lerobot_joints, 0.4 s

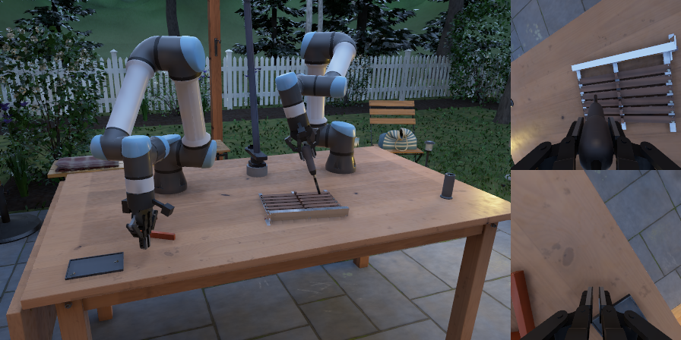R joints -28 20 113 137 89 -83, 614 -553 65, 8 -1 -100, 82 -57 7, 8. L joints 39 7 104 106 107 20, 407 56 214, 14 28 -95, -32 -89 -31, 34. Camera 1639 -570 612, -90 31 -32, 32 95 1
{"right_j1.pos": -27.9, "right_j2.pos": 19.8, "right_j3.pos": 112.9, "right_j4.pos": 137.0, "right_j5.pos": 88.7, "right_j6.pos": -82.9, "right_grip.pos": 9, "left_j1.pos": 39.4, "left_j2.pos": 6.6, "left_j3.pos": 103.7, "left_j4.pos": 106.0, "left_j5.pos": 107.5, "left_j6.pos": 20.1, "left_grip.pos": 40}

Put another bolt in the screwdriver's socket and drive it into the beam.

{"right_j1.pos": -29.9, "right_j2.pos": 19.2, "right_j3.pos": 113.3, "right_j4.pos": 138.5, "right_j5.pos": 87.5, "right_j6.pos": -58.4, "right_grip.pos": 11, "left_j1.pos": 39.4, "left_j2.pos": 6.6, "left_j3.pos": 103.6, "left_j4.pos": 105.9, "left_j5.pos": 107.5, "left_j6.pos": 20.2, "left_grip.pos": 29}
